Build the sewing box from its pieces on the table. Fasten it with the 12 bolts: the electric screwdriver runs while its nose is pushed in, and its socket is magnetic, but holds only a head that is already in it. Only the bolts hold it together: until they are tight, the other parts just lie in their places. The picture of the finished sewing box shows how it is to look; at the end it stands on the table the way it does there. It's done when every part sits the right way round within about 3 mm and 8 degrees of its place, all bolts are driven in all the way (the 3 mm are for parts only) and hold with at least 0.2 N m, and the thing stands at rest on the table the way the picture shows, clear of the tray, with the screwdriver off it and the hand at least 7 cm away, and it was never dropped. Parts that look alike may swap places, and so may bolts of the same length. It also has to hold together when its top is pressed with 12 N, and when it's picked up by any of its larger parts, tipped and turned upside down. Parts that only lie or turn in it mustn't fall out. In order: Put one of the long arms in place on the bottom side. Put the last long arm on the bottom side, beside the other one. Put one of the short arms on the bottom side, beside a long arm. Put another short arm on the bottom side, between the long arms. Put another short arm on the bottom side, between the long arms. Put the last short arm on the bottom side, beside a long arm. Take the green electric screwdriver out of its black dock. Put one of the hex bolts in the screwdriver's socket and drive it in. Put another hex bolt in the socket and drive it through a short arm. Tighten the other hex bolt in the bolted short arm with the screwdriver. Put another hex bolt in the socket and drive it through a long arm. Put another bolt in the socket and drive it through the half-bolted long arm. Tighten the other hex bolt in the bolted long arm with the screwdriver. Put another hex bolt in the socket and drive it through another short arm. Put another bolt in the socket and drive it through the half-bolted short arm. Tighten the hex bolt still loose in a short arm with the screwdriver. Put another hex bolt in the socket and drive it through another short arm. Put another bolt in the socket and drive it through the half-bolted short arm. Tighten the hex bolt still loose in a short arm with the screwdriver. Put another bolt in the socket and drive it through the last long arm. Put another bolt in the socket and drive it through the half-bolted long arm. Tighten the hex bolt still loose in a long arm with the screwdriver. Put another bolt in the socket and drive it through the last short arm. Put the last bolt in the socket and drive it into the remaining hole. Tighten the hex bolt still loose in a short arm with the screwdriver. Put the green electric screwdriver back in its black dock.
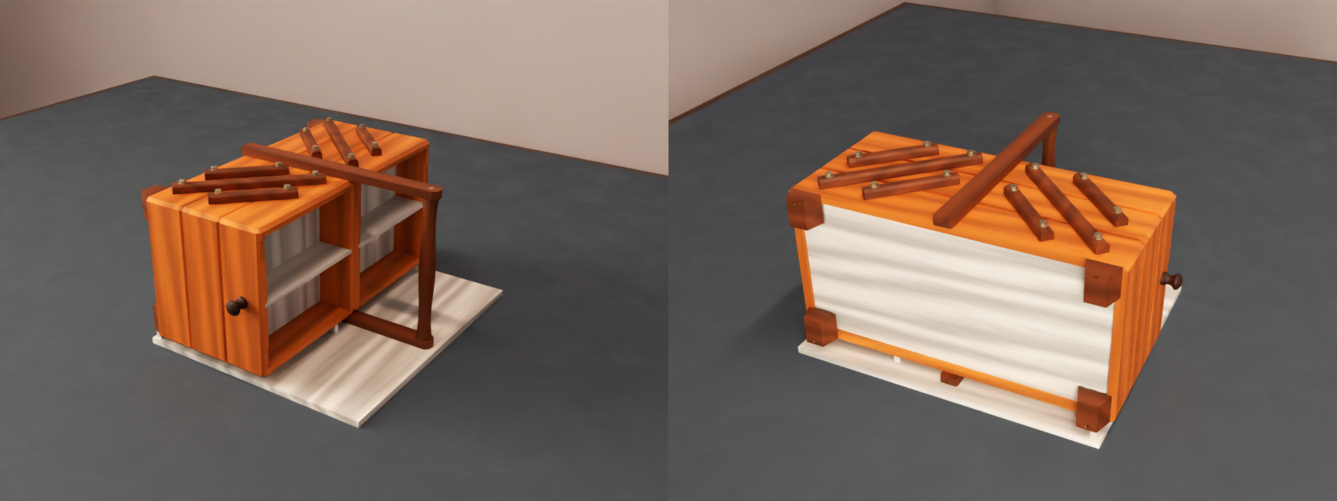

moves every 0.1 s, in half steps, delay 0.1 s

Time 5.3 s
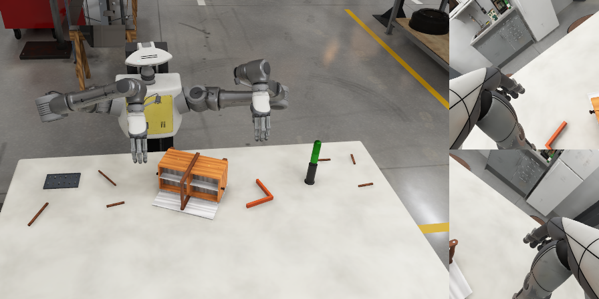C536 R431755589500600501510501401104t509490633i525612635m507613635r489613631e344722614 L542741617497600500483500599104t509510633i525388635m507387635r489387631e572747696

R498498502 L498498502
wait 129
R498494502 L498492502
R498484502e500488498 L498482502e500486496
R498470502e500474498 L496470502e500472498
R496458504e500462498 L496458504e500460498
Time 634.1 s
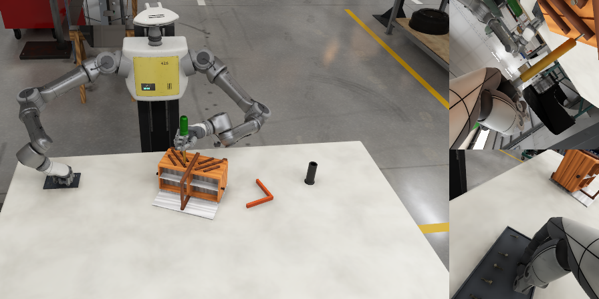C536 R337829621489598519599509513000t518540623i519561624m507547580r489544571e292760686 L467754594469506405595497469000t522436615i522459573m506461573r489464567e552777702

L504498498
L502498498502500500500
L496496500
L498496500m499491489r499490491
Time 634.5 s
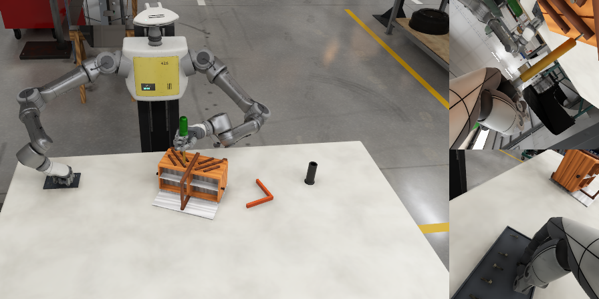C536 R337829621489598519599509513000t518540623i519561624m507547580r489544571e292760686 L466754593469506405595497469000t522436615i522459573m506461573r489464567e552776701

L504498500
hold
L500498502
L498498504m500491489r500489492
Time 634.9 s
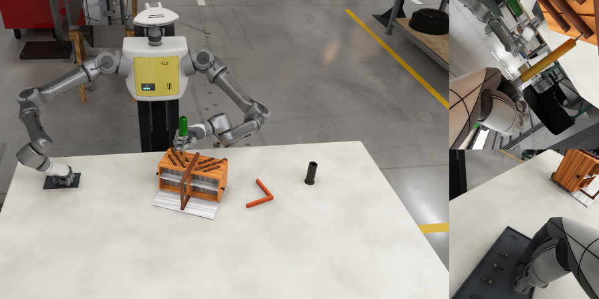C536 R337829621489598519599509513000t518540623i519561624m507547580r489544571e292760686 L467754593469507405595497469000t522436615i522459572m505461573r490464567e552776701

L502498506
hold
L504498504
hold
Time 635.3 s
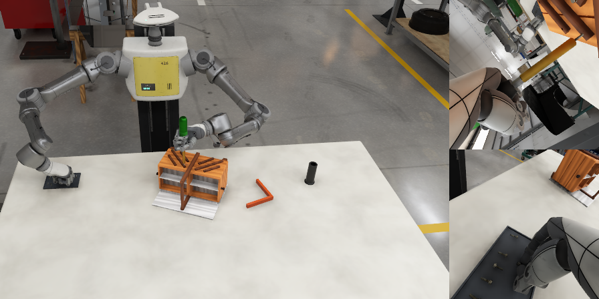C536 R337829621489598519599509513000t518540623i519561624m507547580r489544571e292760686 L467754593469507405595497469000t522436615i522459573m506461573r490464567e552777701

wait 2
Lm500491489
hold
Lr499490491
R500498504
R500500504
hold
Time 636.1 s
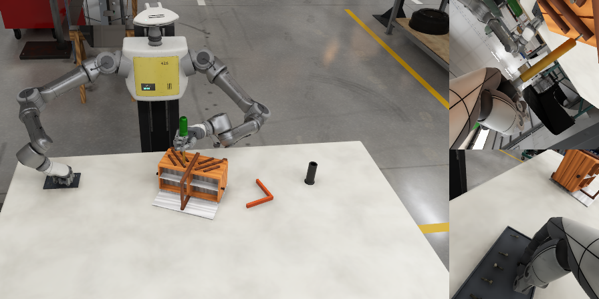C536 R337829621489598519599509513000t518540623i519561624m507547580r489544571e292760687 L467754593469506405595497469000t522436615i522459572m506461573r490464567e552777701

R500500502
Lr498489492
R502500502t500502500i500499500
Rt501505500i500495500
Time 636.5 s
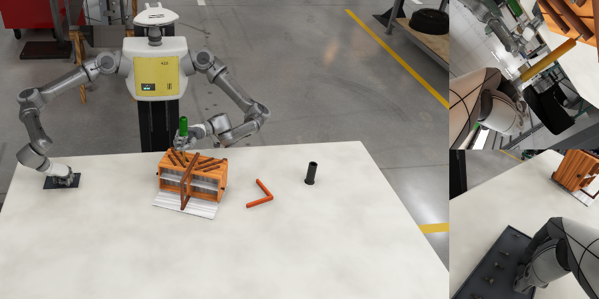C536 R337830621489598519599509513000t518541623i519561624m507547580r489544571e292760687 L467754593469507405595497469000t522436615i522459573m506461573r490464567e552777701

Rt501505500
Rt501504500i501495500
Rt500503499i500498499
R500500502t501505498i501496498m500500497r500500497
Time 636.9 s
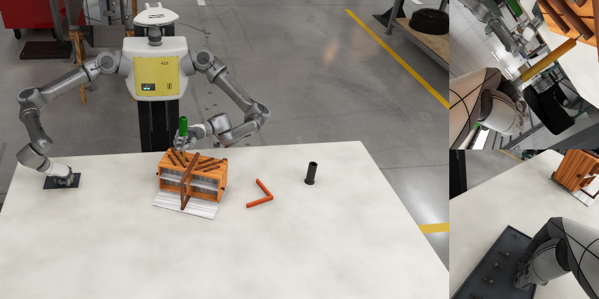C536 R337830621489598519599509513000t519545623i520557624m507547580r489544571e292761687 L467754593469507405595497469000t522436615i522459573m506461573r490464567e552777701

Lr499490491
Ri501496498m500500496r500500497 Li500492489
Rm500500497r500500497
Rm500500497r500500497e512532501
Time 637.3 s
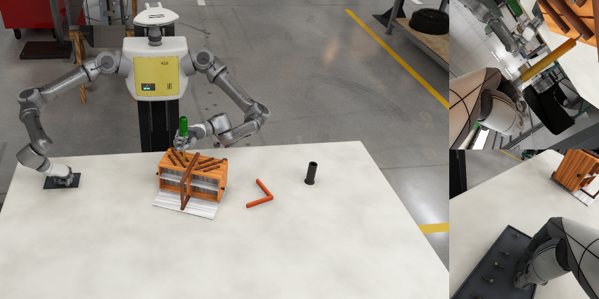C536 R337830621489598519599509513000t519545622i520557624m507548575r489544567e292761687 L467754593469507405595497469000t522436615i521459573m506461573r490464567e552777701

Rm500500497r500500497
Rm500500497r500501498 Li501492489
Ri500497499 Lr500489492
Rt500504499m499500500r500501500
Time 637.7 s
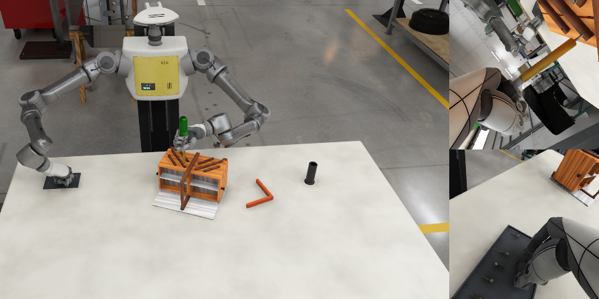C536 R337830621489598519599509513000t519545622i520557624m507548572r489544564e293764687 L467754593469507405595497469000t522436615i522459573m506461573r490464567e552777701

Rm500500501r500500501
hold
Rm500500501r500500501
Rm500500501r500500501
L500500502r499490491
Rm500500501 L500502502
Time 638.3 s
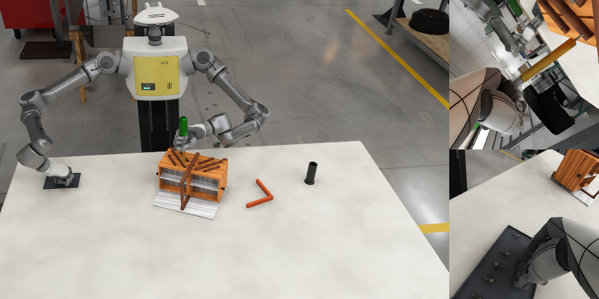C536 R337830621489598519599509513000t519545623i520557624m507547574r489545566e293764687 L467755593469506405595497469000t522436615i522459573m506461573r490464567e552777701

Rt500503499i500498499 L500502502i501492488
L500502502
Rm500500501 L500502502
L500502502
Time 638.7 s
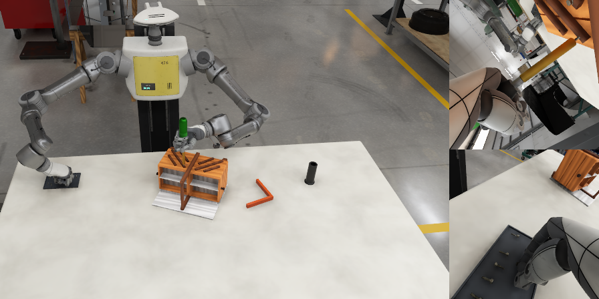C536 R337830621489598519599509513000t519545623i519557624m507547574r489545566e293764687 L466756593469506405595497469000t522436615i522459573m506461573r490464567e551778702

hold
Rr500500501 L498498500r498490491
Lm501491489
hold
